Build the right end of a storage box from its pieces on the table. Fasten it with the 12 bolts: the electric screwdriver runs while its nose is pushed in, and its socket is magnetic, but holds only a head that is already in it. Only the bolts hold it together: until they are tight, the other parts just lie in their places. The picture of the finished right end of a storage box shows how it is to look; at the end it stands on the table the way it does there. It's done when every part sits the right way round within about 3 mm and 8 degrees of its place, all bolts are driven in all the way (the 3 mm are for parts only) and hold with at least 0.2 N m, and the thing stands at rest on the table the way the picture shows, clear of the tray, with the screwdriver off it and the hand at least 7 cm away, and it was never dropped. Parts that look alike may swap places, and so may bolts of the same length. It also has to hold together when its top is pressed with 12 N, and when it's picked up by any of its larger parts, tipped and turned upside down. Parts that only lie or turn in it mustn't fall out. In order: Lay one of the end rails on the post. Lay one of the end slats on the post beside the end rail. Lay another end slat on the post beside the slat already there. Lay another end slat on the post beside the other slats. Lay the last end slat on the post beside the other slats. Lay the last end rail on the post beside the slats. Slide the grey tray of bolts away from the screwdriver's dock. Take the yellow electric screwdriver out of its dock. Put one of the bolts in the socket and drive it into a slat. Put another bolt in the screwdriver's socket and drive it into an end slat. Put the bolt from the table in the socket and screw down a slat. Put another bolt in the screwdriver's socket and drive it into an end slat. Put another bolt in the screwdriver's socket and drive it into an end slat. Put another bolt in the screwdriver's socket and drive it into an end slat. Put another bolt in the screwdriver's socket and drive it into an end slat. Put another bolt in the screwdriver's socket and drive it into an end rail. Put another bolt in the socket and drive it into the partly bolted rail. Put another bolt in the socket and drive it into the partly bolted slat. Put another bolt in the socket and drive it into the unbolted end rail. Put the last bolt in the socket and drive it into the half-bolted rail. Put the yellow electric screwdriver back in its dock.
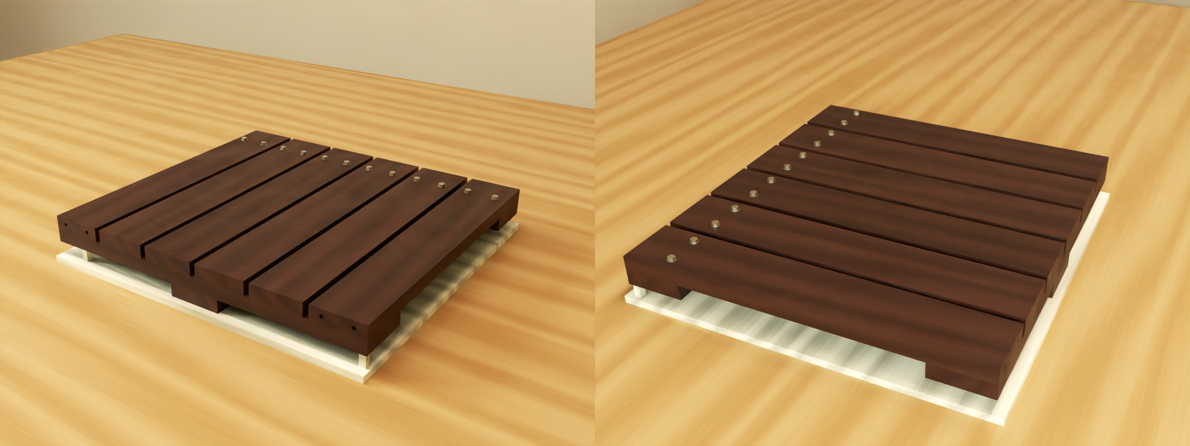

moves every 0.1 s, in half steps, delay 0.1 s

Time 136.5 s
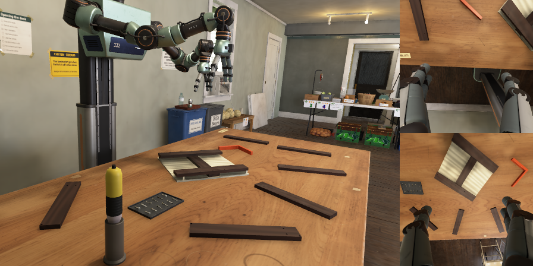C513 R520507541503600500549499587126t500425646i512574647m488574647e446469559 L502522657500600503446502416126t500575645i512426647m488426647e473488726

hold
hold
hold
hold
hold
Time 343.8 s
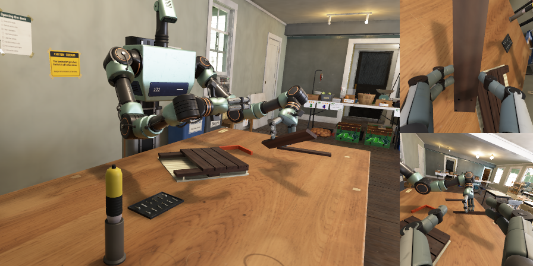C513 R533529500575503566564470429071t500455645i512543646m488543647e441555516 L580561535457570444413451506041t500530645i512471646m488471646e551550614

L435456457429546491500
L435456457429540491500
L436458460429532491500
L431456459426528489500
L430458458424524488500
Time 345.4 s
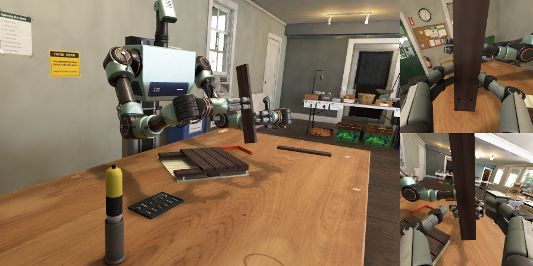C513 R533529500575503566564471429071t500455645i512543646m488543647e441555516 L549544511430495429431528567042t500530645i512471646m488471646e536557606

B494511500
B490521500
B485530500
B480538500
B477545500
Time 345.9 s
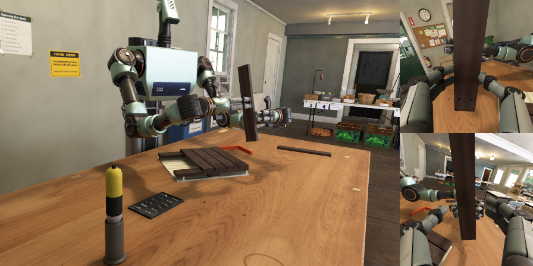C513 R537529512575503566564471429071t500455645i512543646m488543647e446555529 L554544524429495429431528567042t500530645i512471646m488471646e540557619

B475551500
B472556500
B470558500
B469561500
B468561501
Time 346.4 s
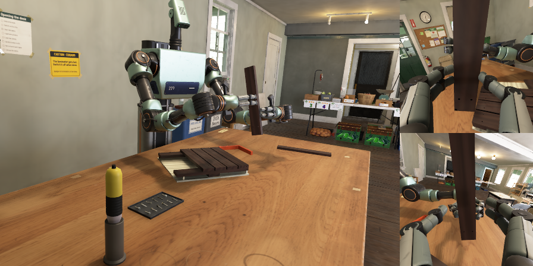C513 R547529540575503566564471429071t500455645i512543646m488543647e455555553 L564544552429495429431528567042t500530645i512471646m488471646e549557643

B468562501
L501498503 B470559500
B473555500
B474551500
B477545500
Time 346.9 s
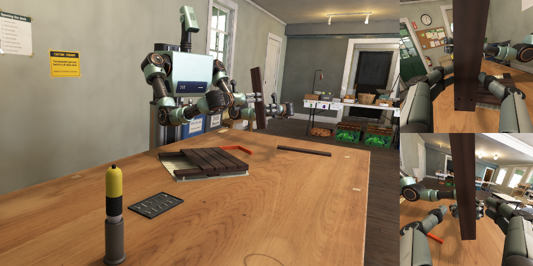C513 R561529576575503567564471429071t500455645i512543646m488543647e469555592 L577544588430494429431528567042t500530645i512471646m488471646e563557682

B481537500
B486528500
B490519500
B495509500
hold
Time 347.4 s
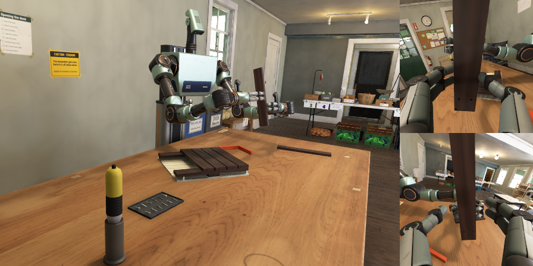C513 R566528591575503567564471429071t500455645i512543646m488543647e474555606 L582544602430494429431528567042t500530645i512471646m488471646e568557695

hold
hold
hold
hold
hold
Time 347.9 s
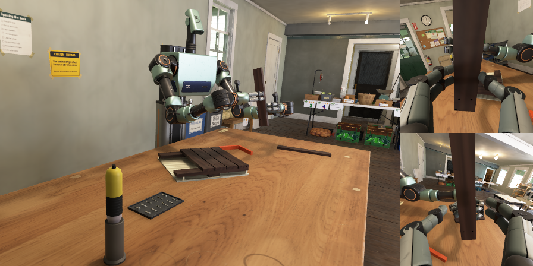C513 R565529590575503567564471429071t500455645i512543646m488543647e474555606 L582544602430495429431528567042t500530645i512471646m488471646e568557696

hold
hold
hold
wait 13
Li500518494
hold
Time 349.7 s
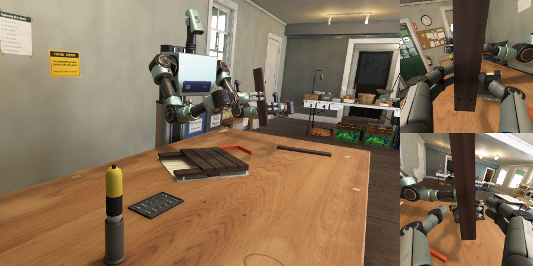C513 R565529590575503567564471429071t500455645i512543646m488543647e474555606 L582544602430495429431528567042t500530645i512472646m488472646e568557696

hold
hold
hold
Li500517495
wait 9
R499498504
R508496513499500502500
R519494522496500502500
R528494530493500503500
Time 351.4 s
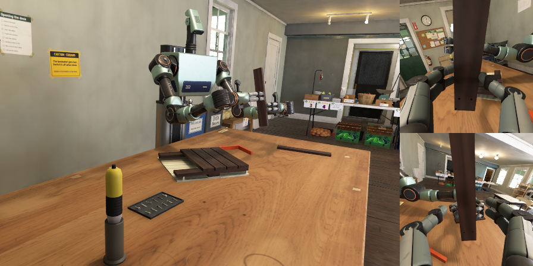C513 R567528592575503567564471429071t500455645i512543646m488543647e476555608 L582544602430495429431528567041t500531645i512472646m488472646e568557696

R530494534495500504500
R528496530
R522498524
R513498516
R504498508
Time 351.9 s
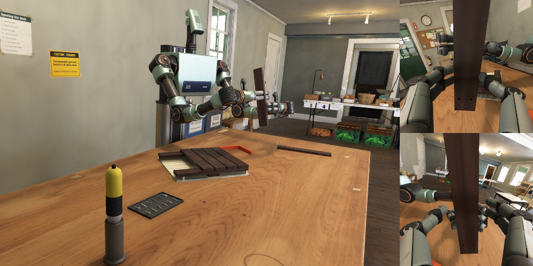C513 R574528598574507566565470430071t500455645i512543646m488543647e481555612 L582544602430495429431528567041t500531645i512472646m488472646e568557696

R499498504
Rt500501500i500499500m500499500
Rt500509500i500491500m500491500
Rt500512500i500488500m500488500
Rt500512500i500488500m500488500
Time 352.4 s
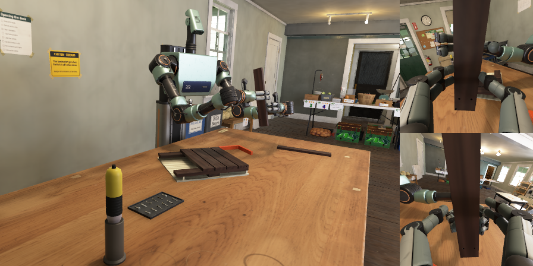C513 R574528599574507566565470430063t500459645i512540646m488540647e482555613 L582544602430495429431528567041t500531645i512472646m488472646e568557696

Rt500512500i500488500m500488500
Rt500505500i500496500m500496500
Rt500506499i500496499m500496499
Rt500514495i500490497m500490497
Rt500523492i500483495m500483495
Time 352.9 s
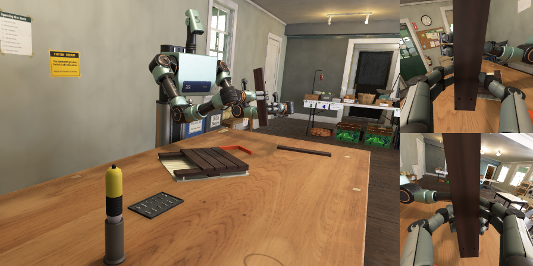C513 R574528599574507566565470430043t500470645i512530646m488530646e482555613 L582544602430495429431528567041t500530645i512472646m488472646e568557696

hold
Rt500523493i500482496m500482496
Rt500522493
hold
hold
Rm500482495
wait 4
Lt500481495i500515496m500514497
Lt500492498i500506499m500506499
Lt500501500i500499500m500499500
Lt500502500i500498500m500498500
Lt500503500i500497500m500497500
Lt500503500i500496500m500496500
Lt500509500i500490500m500490500
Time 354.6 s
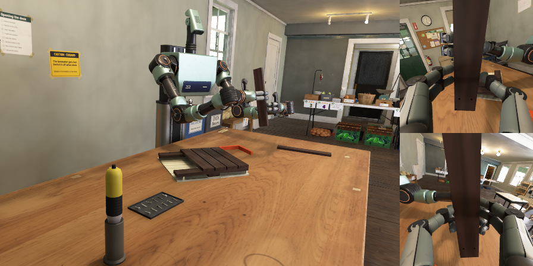C513 R574528599575507566565470430041t500471645i512529646m488529646e482555613 L582544602430495429431528567047t500534645i512469646m488469646e568557696

hold
hold
hold
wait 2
Li500499501
Ri500482495 L501498506
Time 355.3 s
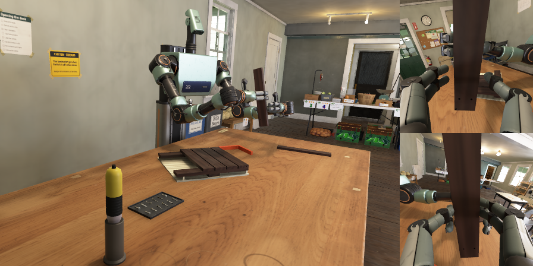C513 R574528599574507566565470430041t500471645i512529646m488529646e482555613 L582544602430495429431528567065t500542645i512460646m488460646e568557696

L505498511
R499498502497500501500 L517500521
R497498501 L528500530
R484504492493500500500 L535502538
R466514482484500502500 L538500537
